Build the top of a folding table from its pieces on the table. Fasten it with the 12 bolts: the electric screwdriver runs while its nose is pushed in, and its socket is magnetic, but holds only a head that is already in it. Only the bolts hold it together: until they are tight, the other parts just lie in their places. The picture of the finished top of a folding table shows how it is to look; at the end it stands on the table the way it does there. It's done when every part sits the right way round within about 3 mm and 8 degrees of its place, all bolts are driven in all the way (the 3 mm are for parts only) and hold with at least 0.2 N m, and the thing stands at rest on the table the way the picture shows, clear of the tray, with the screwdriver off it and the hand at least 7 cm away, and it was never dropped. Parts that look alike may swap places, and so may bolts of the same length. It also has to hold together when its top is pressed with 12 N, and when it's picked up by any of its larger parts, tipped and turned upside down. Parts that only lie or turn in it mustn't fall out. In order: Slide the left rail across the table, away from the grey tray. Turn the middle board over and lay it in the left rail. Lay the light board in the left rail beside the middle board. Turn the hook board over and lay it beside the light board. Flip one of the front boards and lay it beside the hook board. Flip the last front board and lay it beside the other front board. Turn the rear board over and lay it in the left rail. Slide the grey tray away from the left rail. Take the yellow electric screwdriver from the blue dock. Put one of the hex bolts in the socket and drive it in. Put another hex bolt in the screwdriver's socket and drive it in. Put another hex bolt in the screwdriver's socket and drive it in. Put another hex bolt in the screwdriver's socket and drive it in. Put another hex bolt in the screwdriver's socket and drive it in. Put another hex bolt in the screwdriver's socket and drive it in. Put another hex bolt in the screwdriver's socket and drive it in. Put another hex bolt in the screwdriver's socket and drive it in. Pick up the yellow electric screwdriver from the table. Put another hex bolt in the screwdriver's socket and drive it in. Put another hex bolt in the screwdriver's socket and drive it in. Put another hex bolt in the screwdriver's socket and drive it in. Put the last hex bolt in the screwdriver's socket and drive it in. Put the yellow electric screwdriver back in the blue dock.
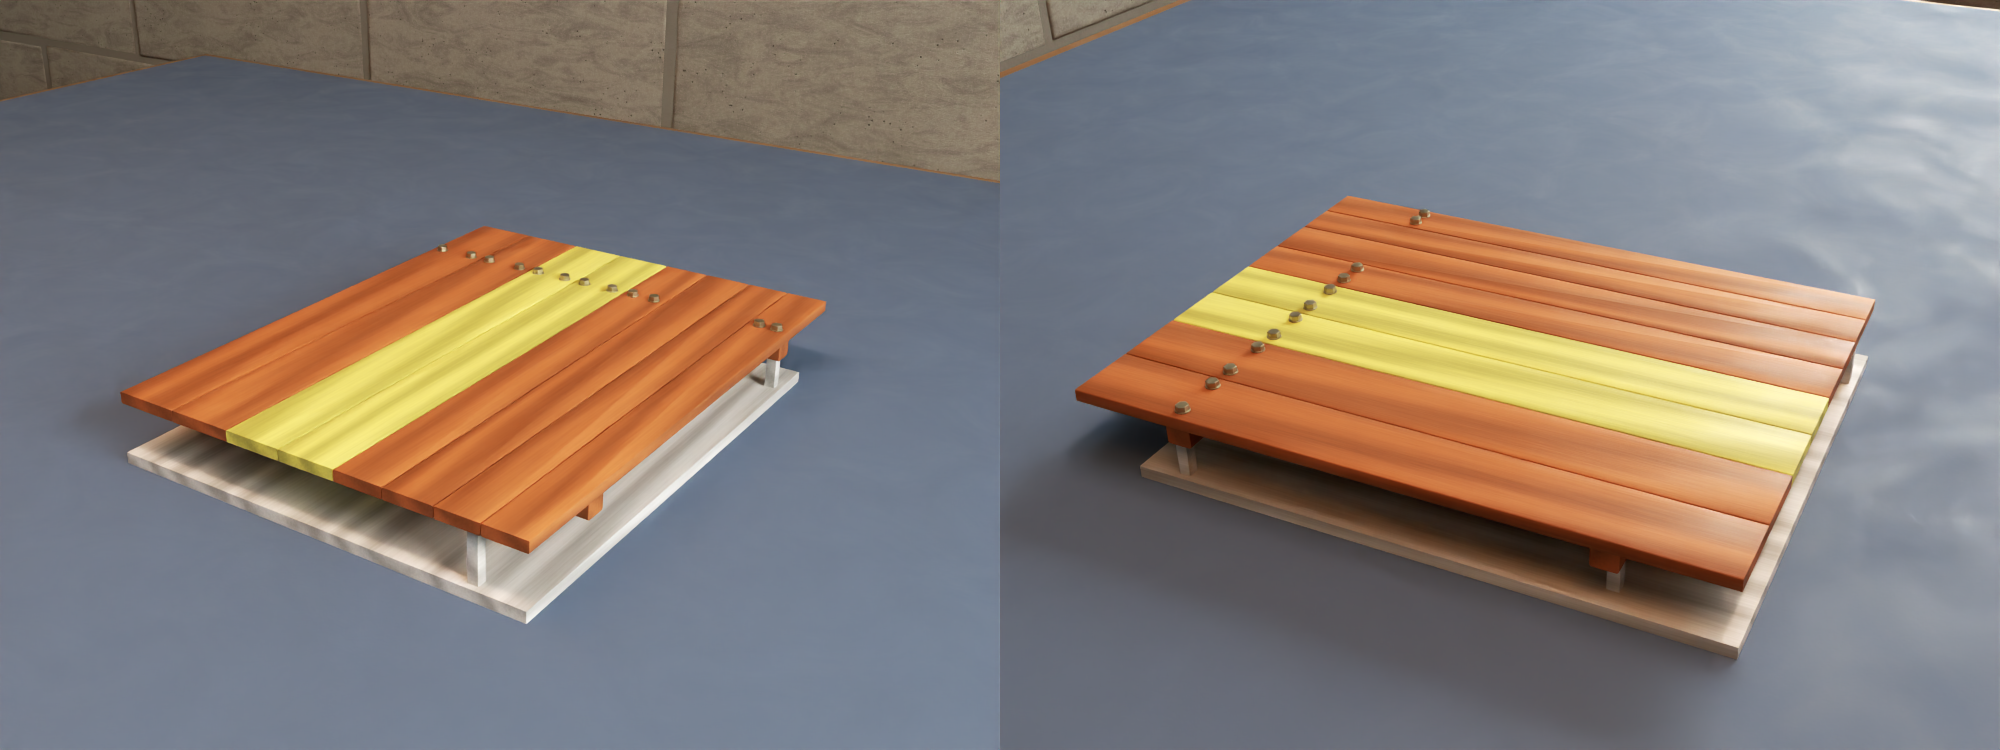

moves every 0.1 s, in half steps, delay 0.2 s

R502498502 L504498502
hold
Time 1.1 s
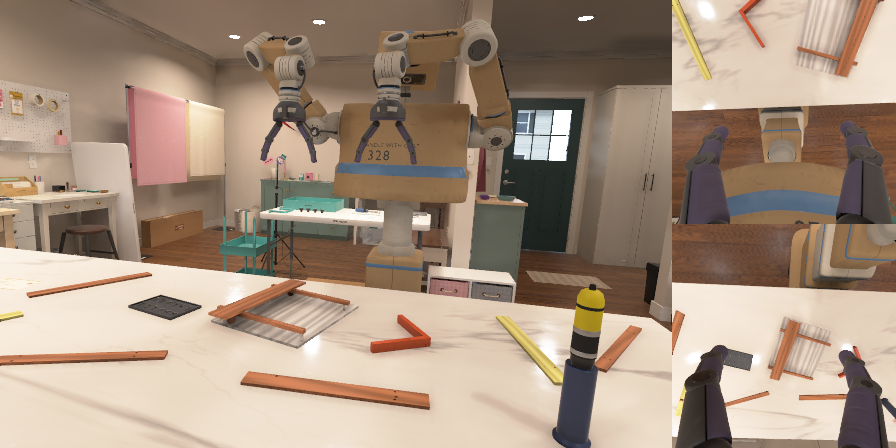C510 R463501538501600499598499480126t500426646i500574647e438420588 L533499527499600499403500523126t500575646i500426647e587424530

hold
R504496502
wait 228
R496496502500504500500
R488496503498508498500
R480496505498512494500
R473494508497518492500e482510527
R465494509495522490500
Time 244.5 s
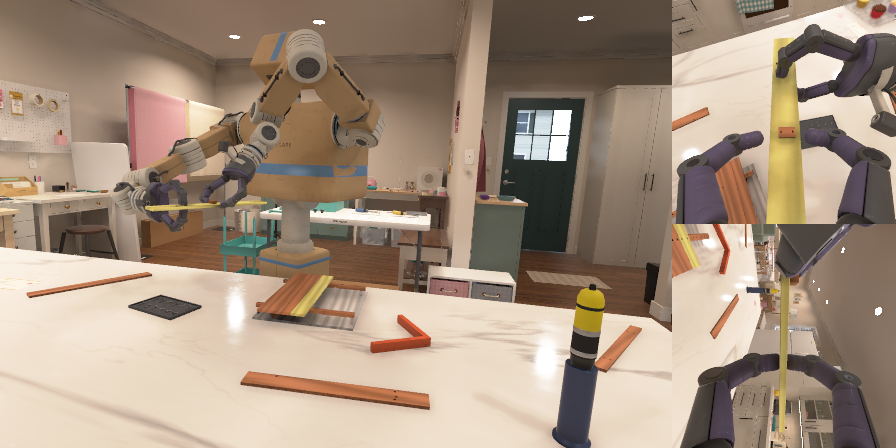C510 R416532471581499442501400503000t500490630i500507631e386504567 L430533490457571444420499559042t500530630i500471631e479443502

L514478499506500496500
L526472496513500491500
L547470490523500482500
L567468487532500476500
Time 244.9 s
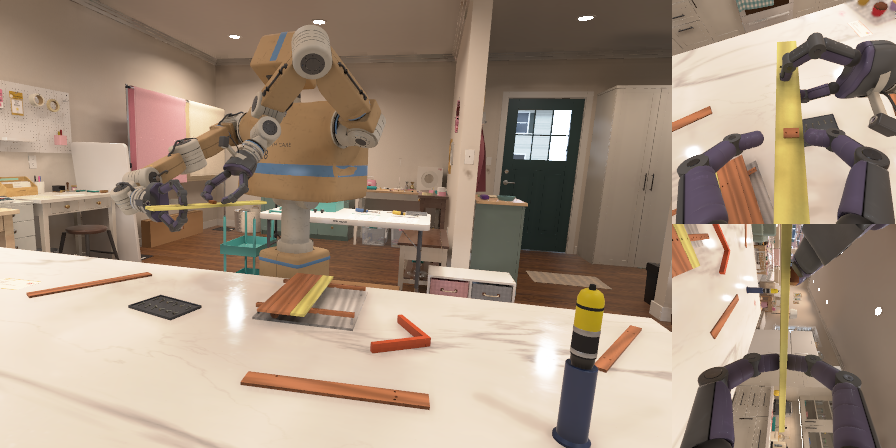C510 R415532471581499442501400503000t500490630i500507631e386504567 L432530490459573446419499559042t500529630i500471631e482441501

L583472484542500469500e610486464
L591476481547500464500
R503494510498500502500 L589480481548494466500
R503496512492500505500 L585482482546486468500
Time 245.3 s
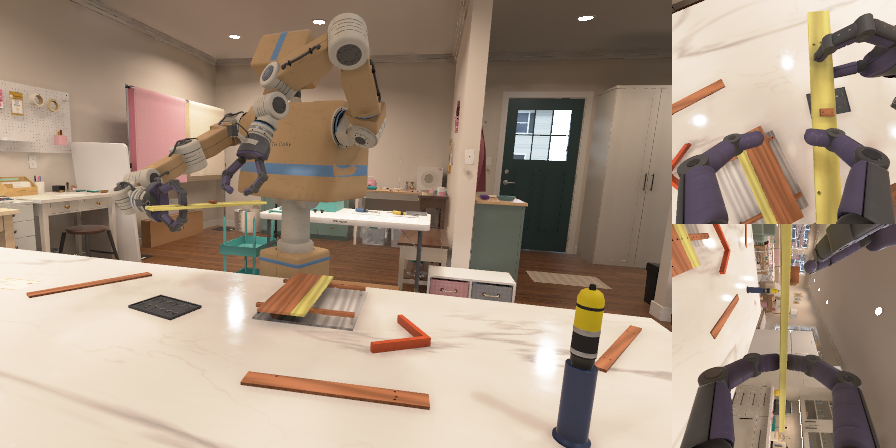C510 R416532471581499442501400503000t500490630i500507631e386504567 L447524487475591466419499559042t500529630i500471631e503436494

R507496516479500514500e480492503 L565486487538468475500
R512496525464502525500 L548490492531448484500
R521494537445500540500 L528492498517426491500e496498504
R526492546428498554500 L512494501508410495500
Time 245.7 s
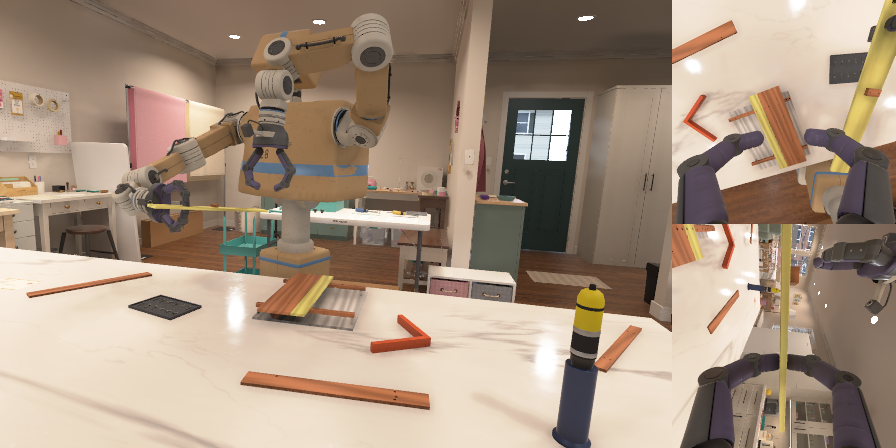C510 R417532471581499441508401514000t500490630i500507631e385503567 L463520484495600494410498545042t500529630i500471631e515437491

R530492552416498560500 L504496504502400498500e492502499
R532494550412498563500e463534547 L502498504500396500500e494500498
R532496548412500563500 L502498502500396500500e492496503
R530496546414500563500 L500498502500398500500
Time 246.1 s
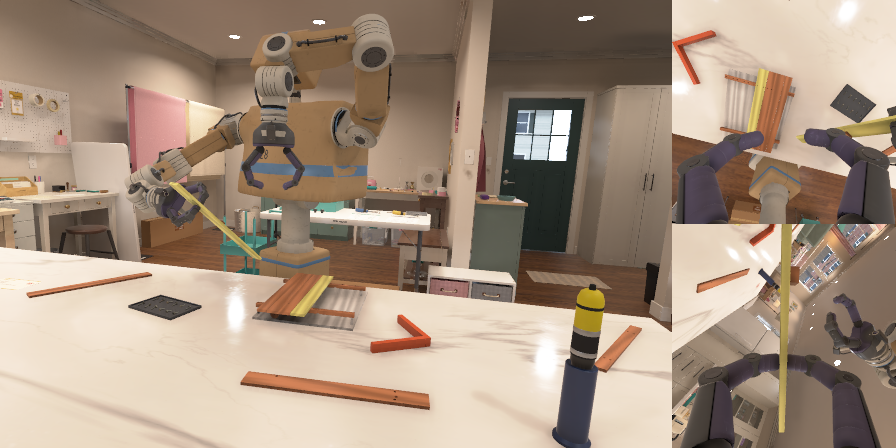C510 R421530478581499442538426555000t500490630i500507631e370512578 L464520485499600499401499488042t500529630i500471631e516437491

R530496548410498563500i500479484 L498498504500396500500e492504497
R530498546410498563500 L500498504500396500500e492498503
R532498546412500563500 L500498504500396498500
R532496546412500563500 L500498504500396500500
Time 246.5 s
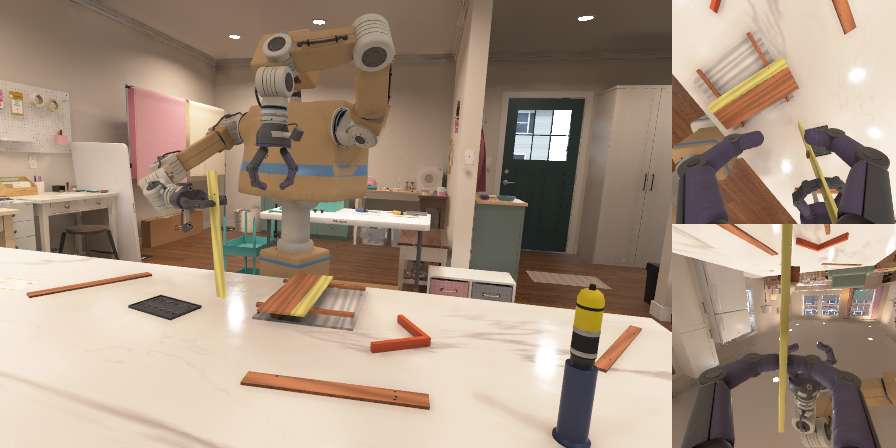C510 R429528490582500443557506582000t500490630i500507631e362516587 L462520485500600499444499417042t500529630i500471631e516437491

R532496546412498563500 L500498502500396500500e494498502
R531496544412498563500 L502498502500396500500
R529496542416500558500 L498496504500400500500e492500499
R527498540420500554500 L494496506500402500500e490500501
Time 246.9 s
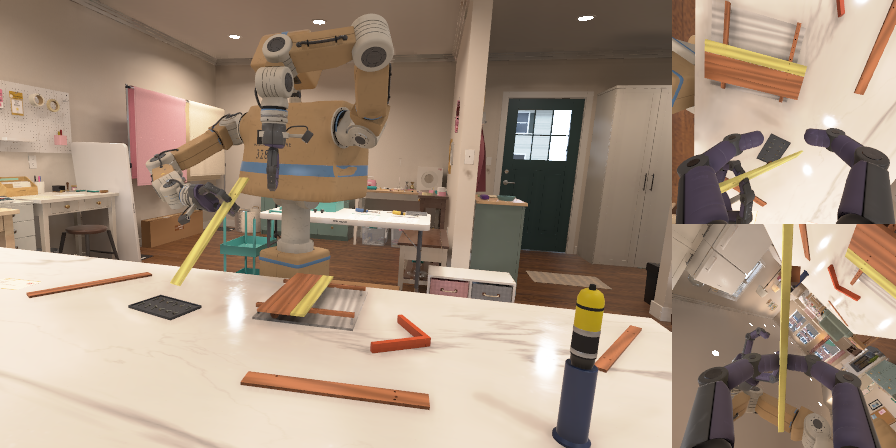C510 R437528501582501443537576554000t500490630i500507631e357515592 L460520484501600499517499402042t500529630i500471631e516437491

R522498532437498545500 L483498515500416500500e479494508
R514498525456500531500 L470498526500436500500
R507496516473500518500 L451496540500458500500
R505498508486498507500 L435496549500476500500
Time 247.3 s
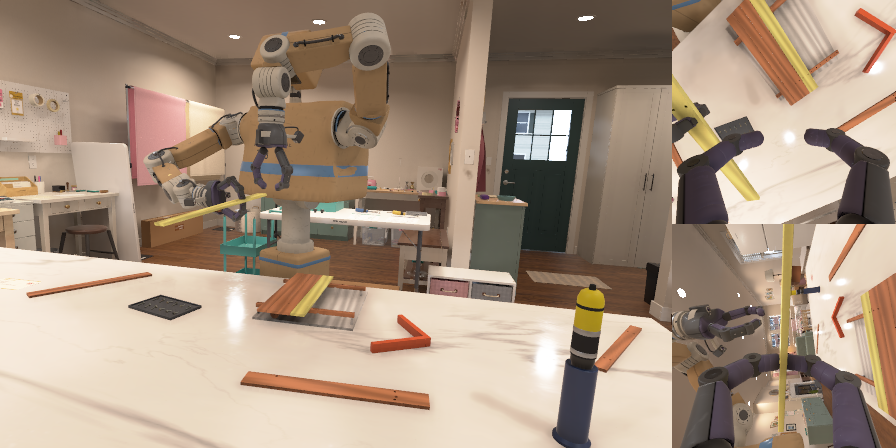C510 R442528508582501443506599511000t500490630i500507631e354513593 L458520483501600500570499429042t500529630i500471631e514437492

R502498504496498502500 L426496556
L422496558
L432498553e432498529
L447498542
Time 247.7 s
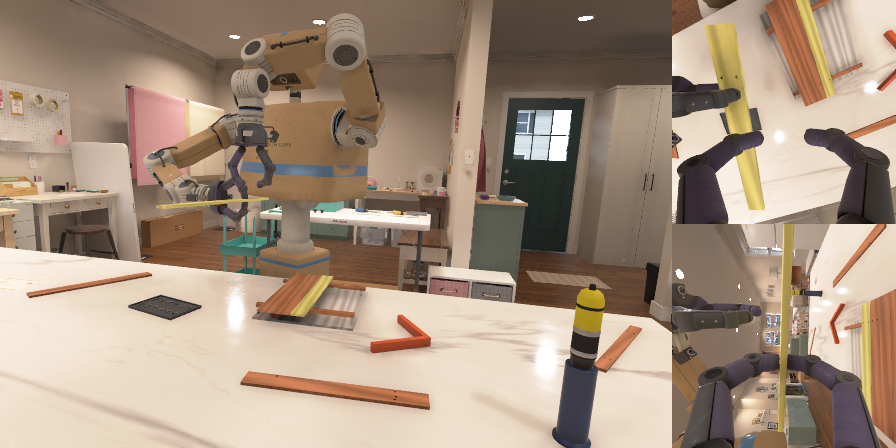C510 R444529510582501443498600498000t500490630i500507631e354513593 L444520493502600500584498445042t500529630i500471631e501436495

L468496528
L483498517
hold
hold
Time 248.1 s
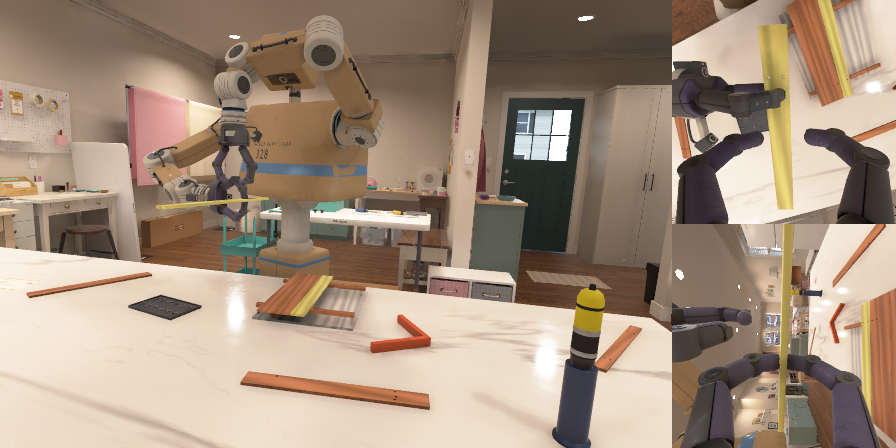C510 R443529511582501443498600498000t500490630i500507631e354512593 L433519500502600500584498445042t500529630i500471631e490436500

hold
hold
hold
hold
hold
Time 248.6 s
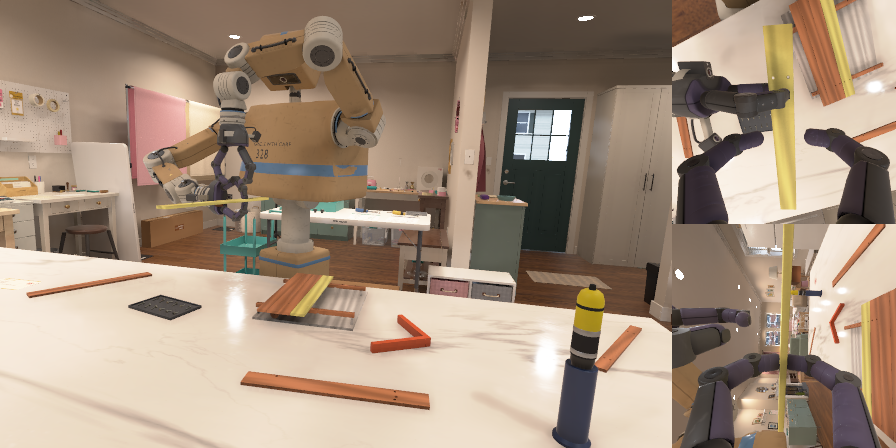C510 R443529510582501443498600498000t500490630i500507631e354512593 L433520501502600501584499445042t500529630i500471631e489436500

hold
hold
Rt500512492
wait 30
L500498502
L498502496
L493508488
L486514479
L482520471
L482526471
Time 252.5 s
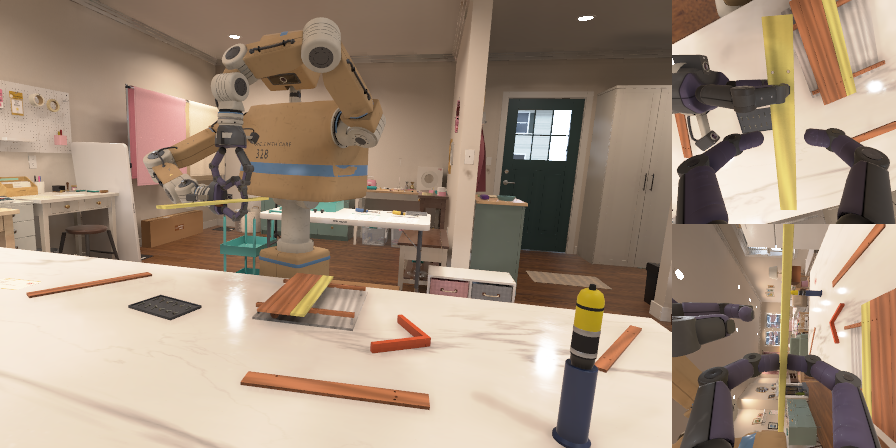C510 R443529510582501443498600498000t500490630i500507631e354512593 L431521499502600501584499445042t500529630i500471631e488437500

L484530475498498500500
L489530485
L495526492
L500520498
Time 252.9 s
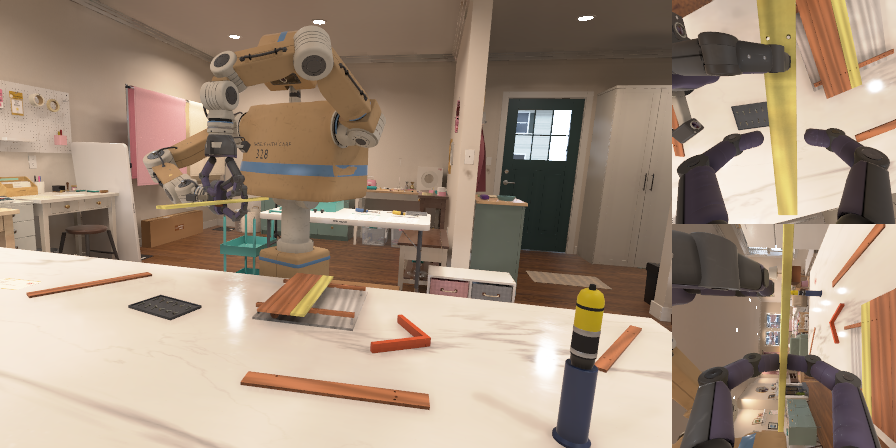C510 R443529510582501443498600498000t500490630i500507631e354512593 L427526493502600501584499446042t500529630i500471631e483442500

L502512500
L502506502
L502502502
hold
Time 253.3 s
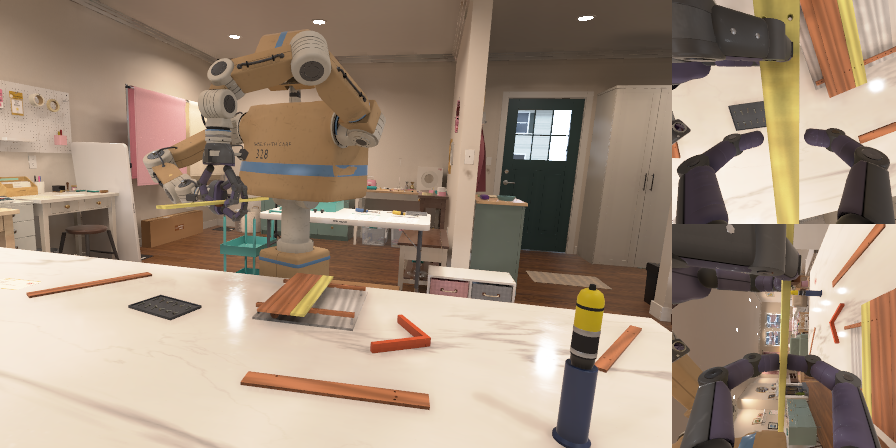C510 R443529510582501443498600498000t500490630i500507631e354512593 L427531492502600500584498446042t500529630i500471631e482445499

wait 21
Lt500494500i500505500
hold
Li500505500
Lt500502500i500501500
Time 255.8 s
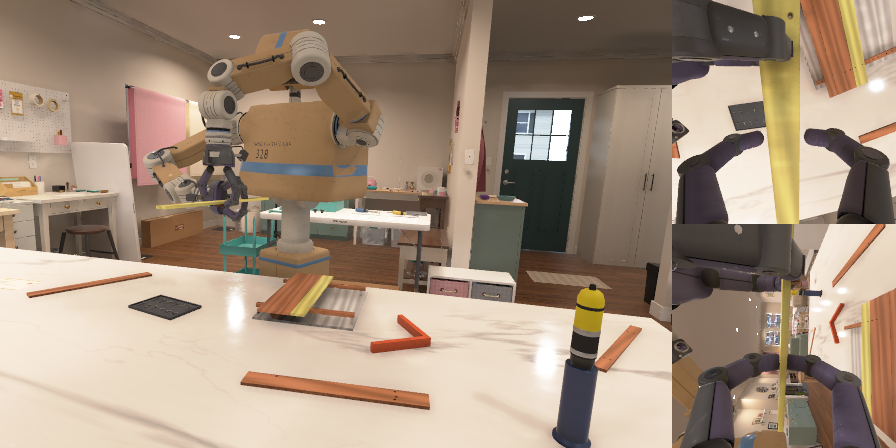C510 R443529510582501443498600498000t500490630i500507631e354512593 L426532492502600500584499446042t500529630i500471631e482445499

Lt500499498i500505498
Lt500495497i500511495
Lt500491496i500515493
Li500511495
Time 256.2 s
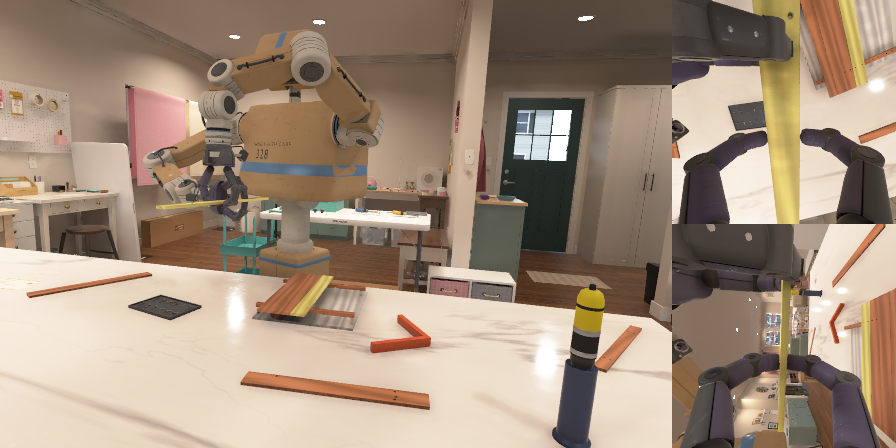C510 R443529510582501443498600498000t500490630i500507631e354512593 L426532492502600500584499446032t500525630i500476630e482445499

Lt500490496i500515493
Lt500489495i500516492
Lt500488495i500518492
Lt500487495
Li500519491
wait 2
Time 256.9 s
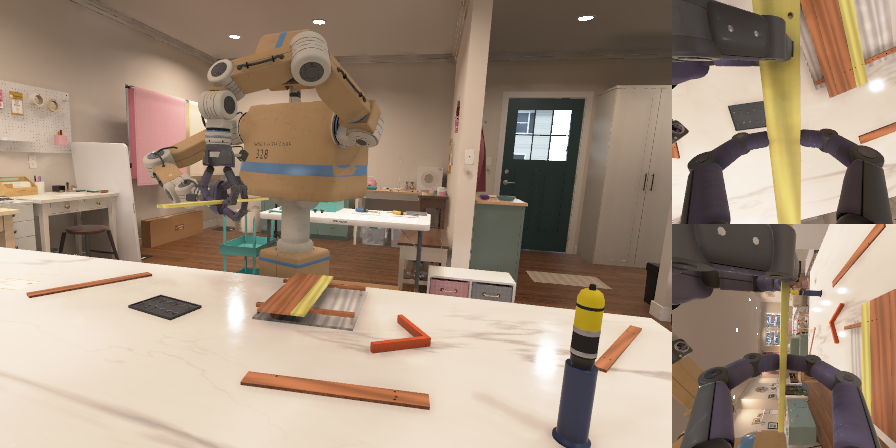C510 R443529510582501443498600498000t500490630i500507631e354512593 L426532492502600500584498446026t500522629i500479629e482445499

hold
hold
hold
hold
hold
Lt500488494
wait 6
Ri500479483
hold
hold
hold
Rt500508496i500486491
Rt500501500i500497499
Rt500498500i500501500
Rt500496500i500504500
Rt500492500i500510499
Rt500485499i500518499
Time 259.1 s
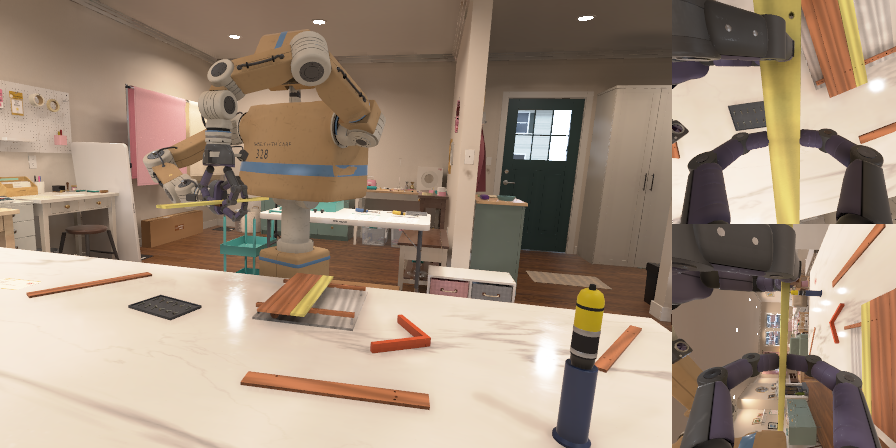C510 R443529510582501443498600498003t500488630i500508631e354512593 L426532492502600500584499446026t500522629i500479630e482445499

Rt500490500i500513500
Rt500496500
hold
hold
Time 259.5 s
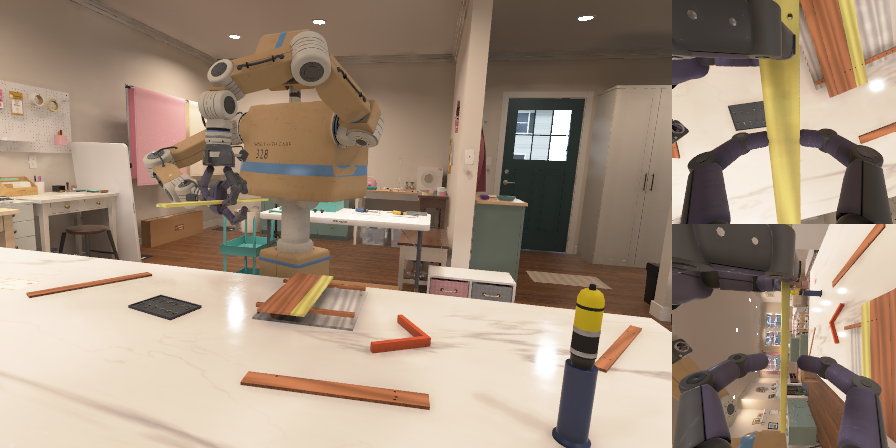C510 R443529510582501443498600498031t500475630i500523630e354512593 L426532492502600500584499446026t500522629i500479630e482445499

hold
hold
hold
hold
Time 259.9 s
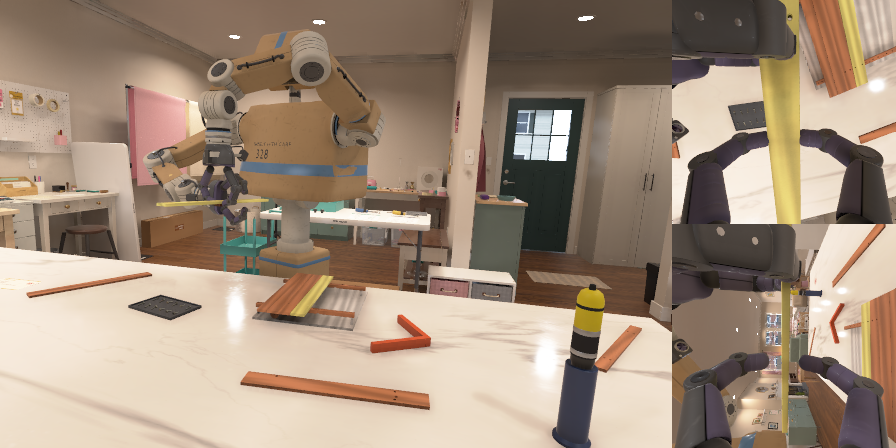C510 R443529510582501443498600498030t500476630i500523630e354512593 L426532492502600500584499446026t500522629i500479630e482445499

R496496504
R487498513
R474498522
R456498533
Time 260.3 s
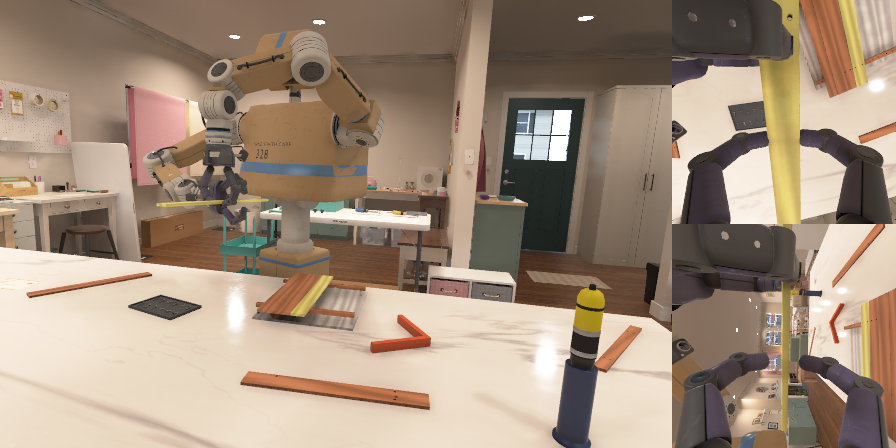C510 R443529511582501443498600498030t500477630i500523630e354512594 L427532492502600500584499446026t500522629i500479630e482445499

R447498540
R453498538
R464498529
R483498515
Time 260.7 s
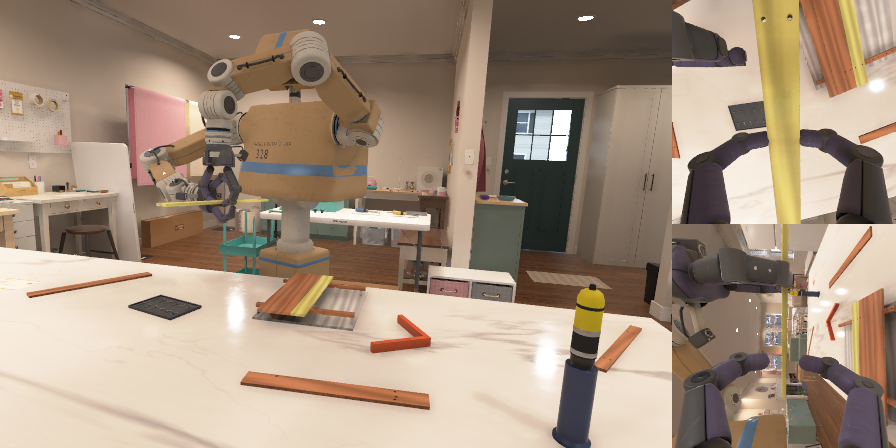C510 R433529518582501443498600498030t500477630i500523630e348510601 L426532492502600500584499446026t500522629i500479630e482445499

R496496506
R500496502
hold
hold
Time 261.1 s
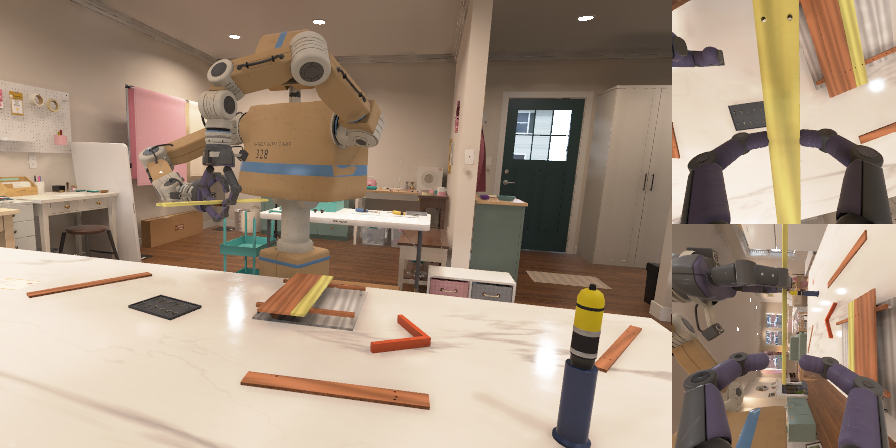C510 R429529521582501443498600498030t500477630i500523630e345509606 L426532492502600500584499446026t500522629i500479630e482445499

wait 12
Li500519491
hold
hold
hold
hold
hold
hold
hold
hold
hold
hold
hold
R498498504
R489498513
R474498524
R457498535
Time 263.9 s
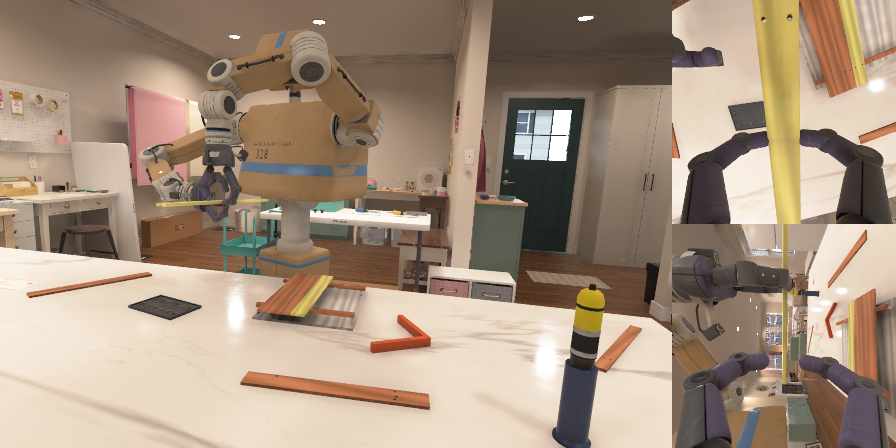C510 R428529521582501443498600498030t500477630i500523630e345509607 L426532492502600500584499446026t500522629i500479630e482445499

R439498547 L508500501500506500500
R424498558 L518508499500516500500
R418496562 L534518495500532500500
R418496560 L552530492500552500500
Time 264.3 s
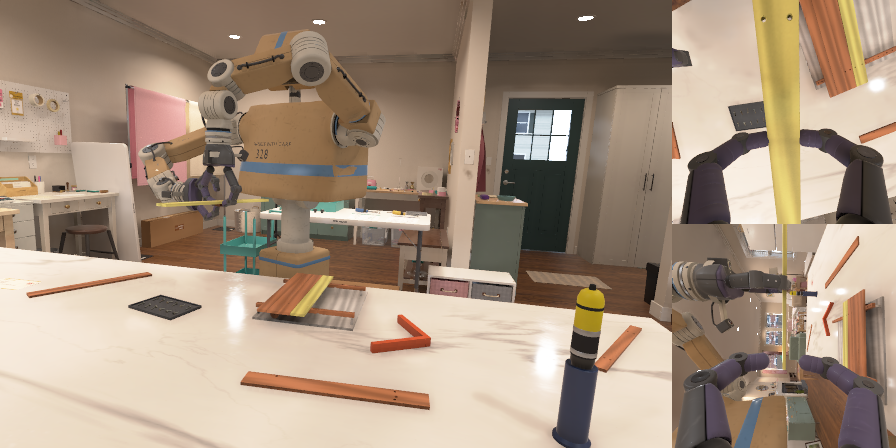C510 R419529528582501443498600498030t500477630i500523630e340506616 L427532492502600500583498444026t500522629i500479630e482445499

R420496558 L569542489500572502500e548502472
R422498558 L585554486502588500500
R432498551 L593558485502596500500e561526459
R445498540 L595560485502600500500e571546451
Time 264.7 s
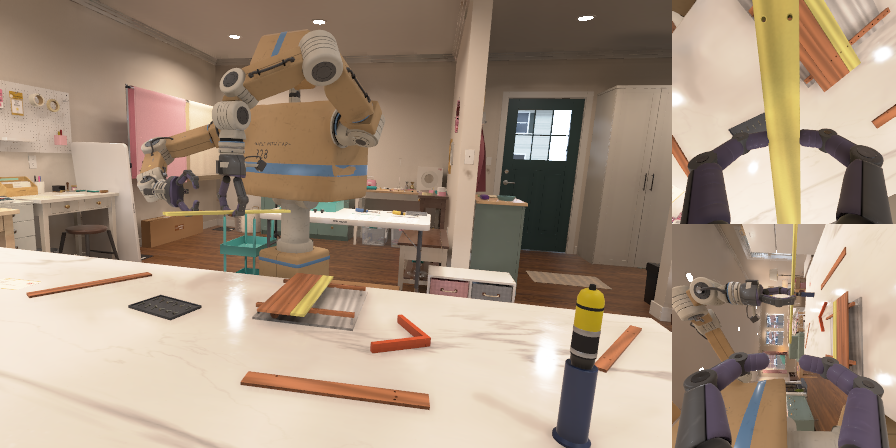C510 R401529541582501443498600498030t500477630i500523630e336501632 L436539491501600499557499418026t500522629i500479630e490445494

R464498527 L595558483500600500500e573556454
R481498515 L595558483500602500500e577560462
R495498508 L593558483500600500500e576558472
R498498504 L595560483498602500500e579562478
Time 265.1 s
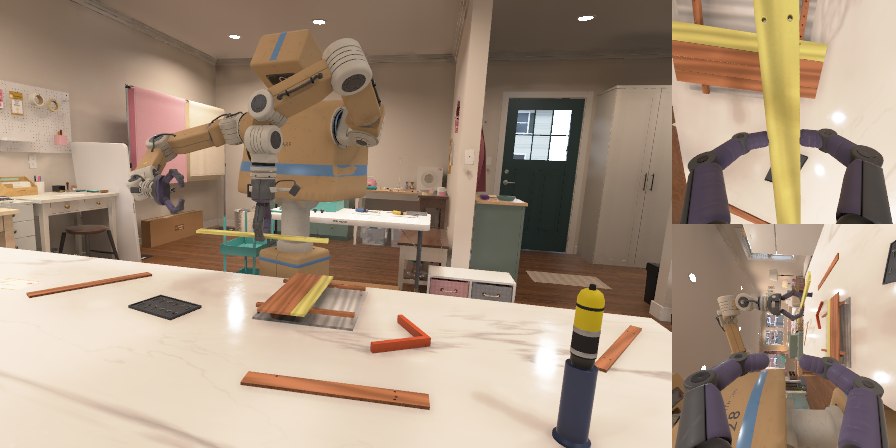C510 R388529549582501443498600498030t500477630i500523630e335497641 L457552490501600500488500401026t500522629i500479630e505454484

L593558485498600500500e583568486
L595560485500602498500e586568494
L591560483500600500500e585564504
L585554484498594500500
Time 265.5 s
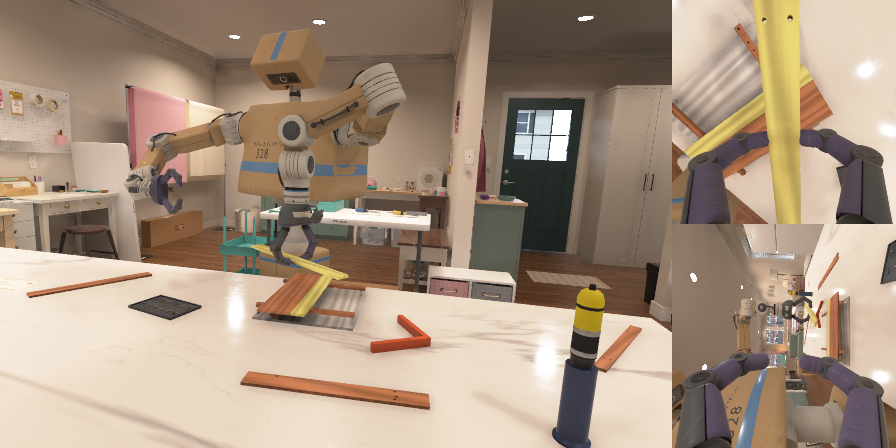C510 R387529550582501443498600498030t500477630i500523630e335496641 L478565488500600499424499435026t500522629i500479630e524467480

L577548486498584500500e567542515
Re499494492 L563538489498570500500
L544524495498548500500e535520511
L522510496498526500500
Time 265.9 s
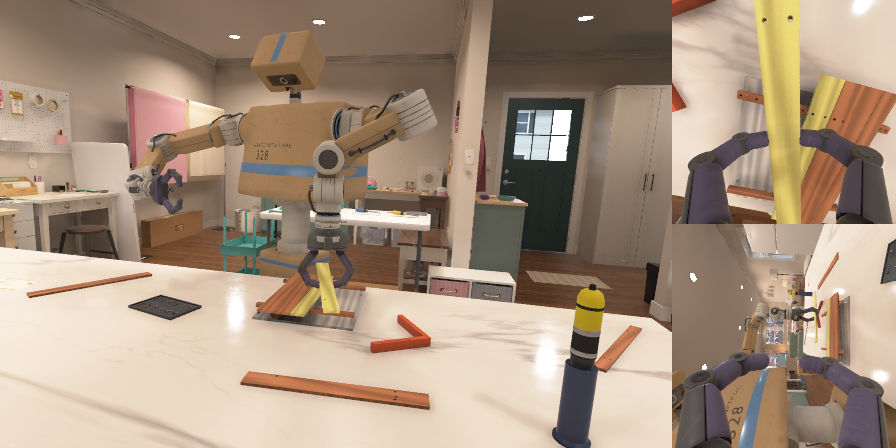C510 R387529550582501443498600498030t500477630i500523630e335498642 L498578484500600499400500498026t500522629i500479630e541478482

L512506501500512500500
hold
hold
hold
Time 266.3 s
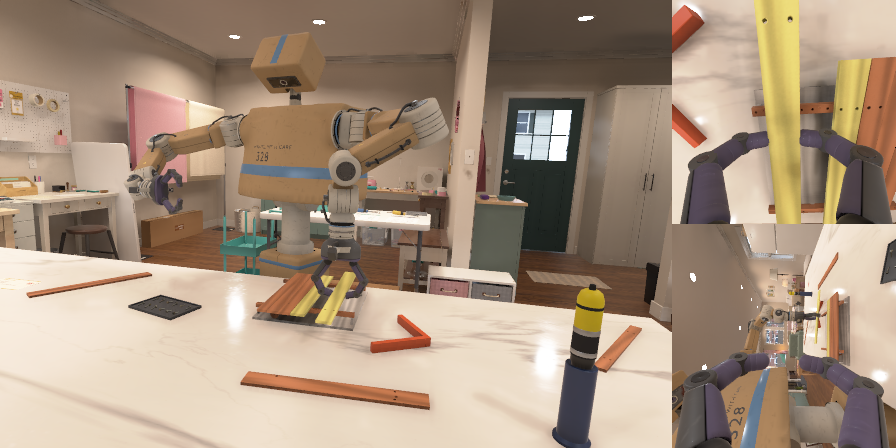C510 R387529550582501443498600498030t500477630i500523630e335497641 L505582482499600499402499522026t500522629i500479630e546480483

hold
L500498502
hold
hold
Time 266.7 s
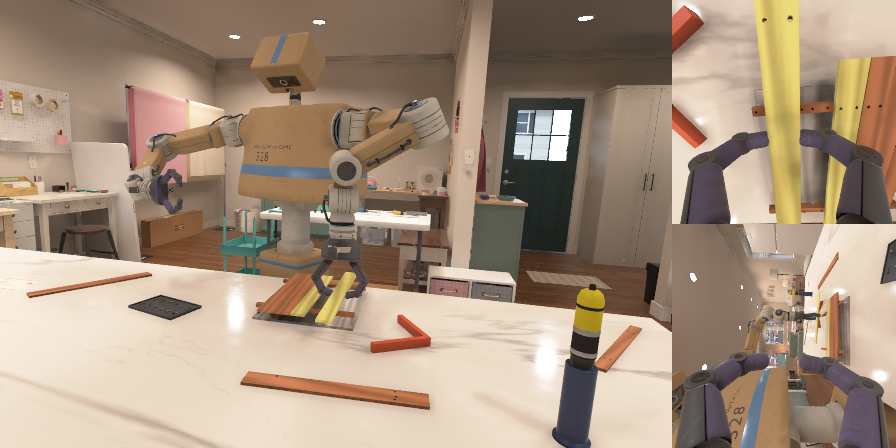C510 R387529550582501443498600498030t500477630i500523630e335497641 L505582482499600499402499522026t500522629i500479630e546480483

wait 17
Lt500488493
hold
hold
Lt500488494
hold
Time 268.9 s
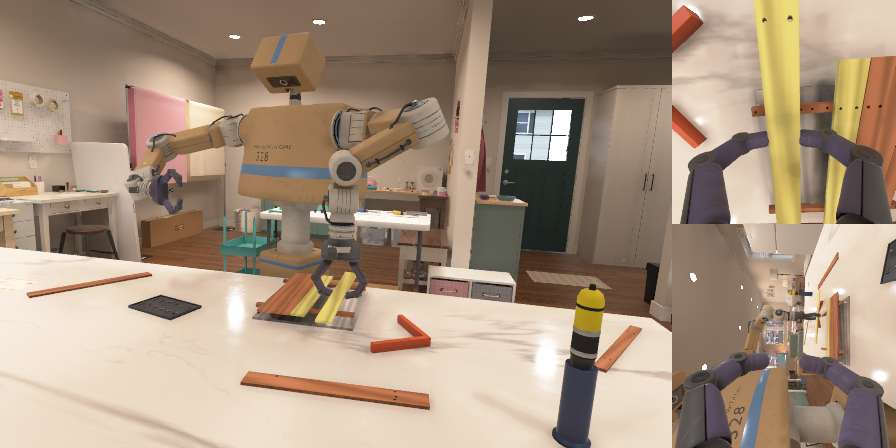C510 R387529550582501443498600498030t500477630i500523630e335497641 L505582482499600499402499522026t500521629i500479630e546480483

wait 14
L499498510500500504500
L496500520501500508500
L493504537501498516500e533520516
L492506549502498522500
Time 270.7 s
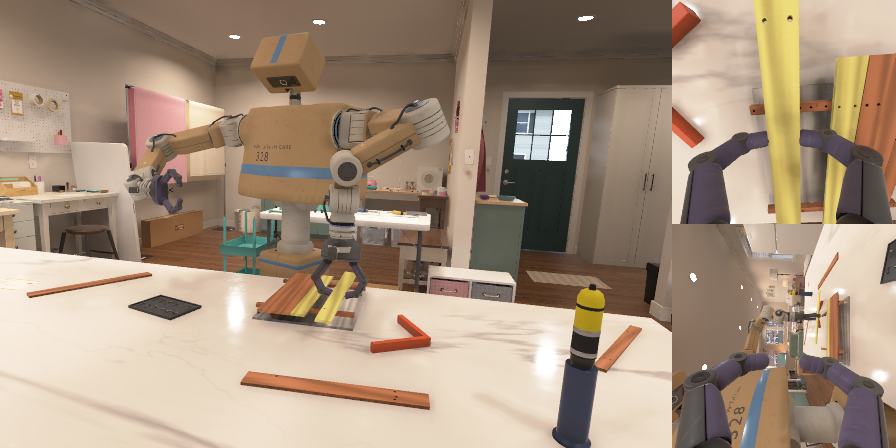C510 R387529550582501443498600498030t500477630i500523630e335497641 L505582483497600499402498522026t500521629i500479630e547481484

L490506557502498526500
R502496502 L488506557502498528500
L486510557502498528500
L486510555502500526500
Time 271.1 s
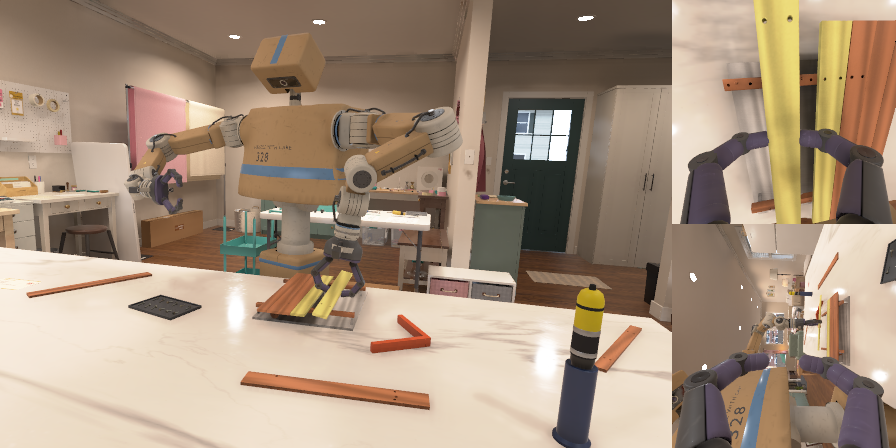C510 R387529550582501443498600498030t500477630i500523630e335497641 L502584494482598500404482521026t500521629i500479630e556484488

L487510545502500522500
L492510529501498514500
L495510514503498508500
L496508506
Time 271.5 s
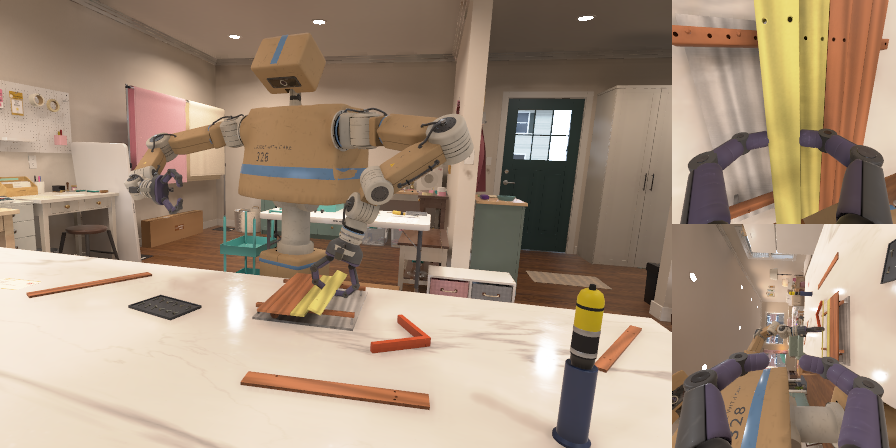C510 R387529550582501443498600498030t500477630i500523630e335497641 L499587504466594501408467520026t500521629i500479630e564488494

L498506502
L500504502
hold
hold
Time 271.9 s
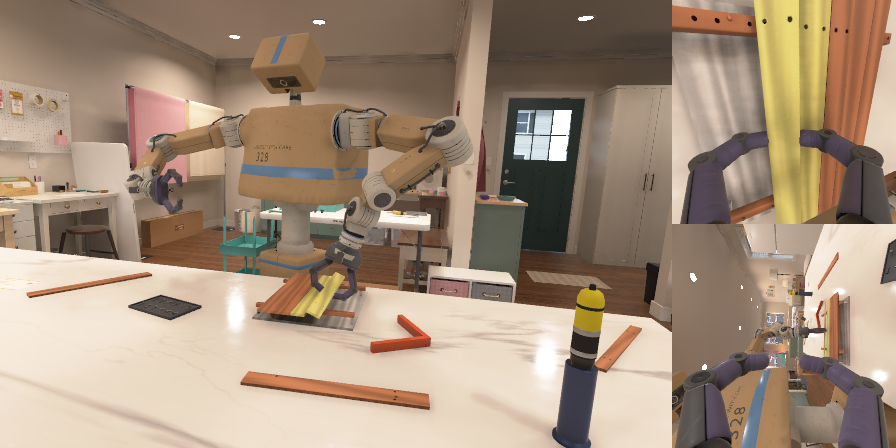C510 R387529550582501443498600498030t500477630i500523630e335497641 L498589505464593501409464519026t500521629i500479630e564489494

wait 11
Lt500493497i500511496
Lt500499500i500502500
Lt500502500i500499500
Lt500504500i500496500
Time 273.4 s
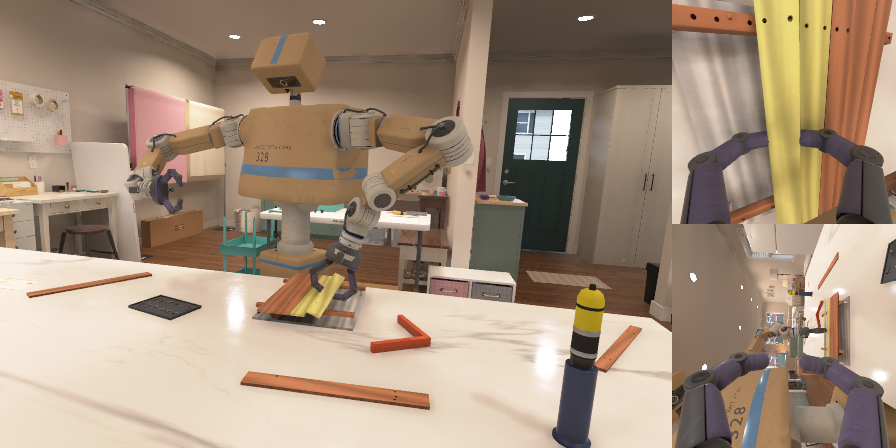C510 R387529550582501443498600498030t500477630i500523630e335497641 L498589505464593501409464519026t500522629i500479630e564489494

Lt500506500i500494500
Lt500506500i500494500
Lt500503500
Li500498500
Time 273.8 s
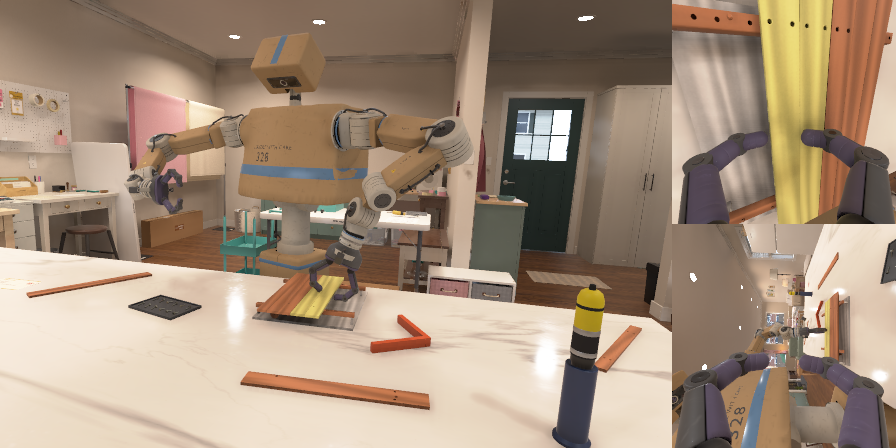C510 R387529550582501443498600498030t500477630i500523630e335497641 L498589505464593501409464519036t500527630i500474630e564489494

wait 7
L500496502
L498494502
L496492500
L496492500
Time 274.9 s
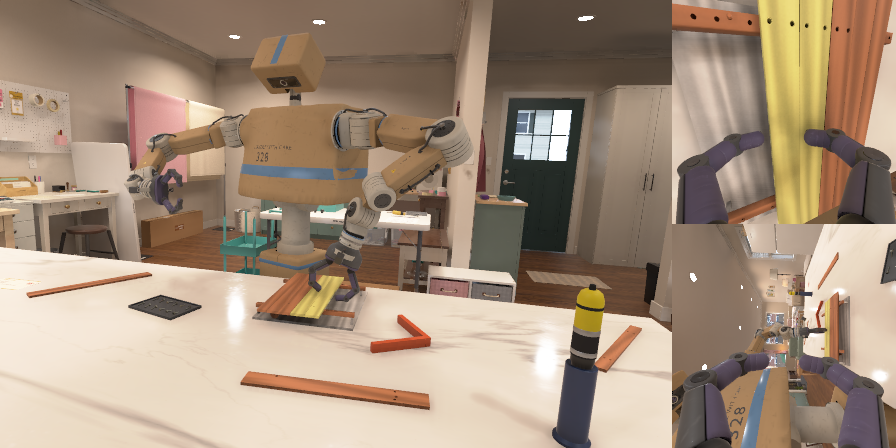C510 R387529550582501443498600498030t500477630i500523630e335497641 L498589505464593501409464519041t500529629i500472630e564489494

L496492502
L496492502
L498492502
L500490502
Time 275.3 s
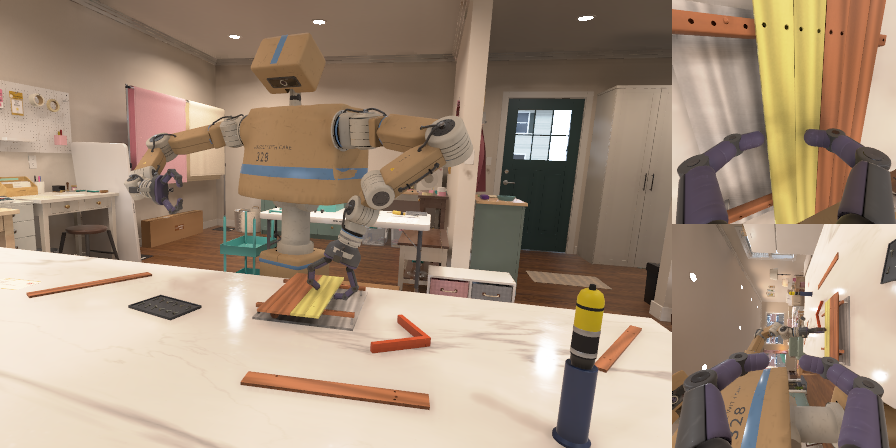C510 R387529550582501443498600498030t500477630i500523630e335497641 L497588505464593501409464519041t500529629i500472630e564489494

L500484500500500498500
L499482492499500490500
L498486478498502478500e451498468
L495490464498502468500
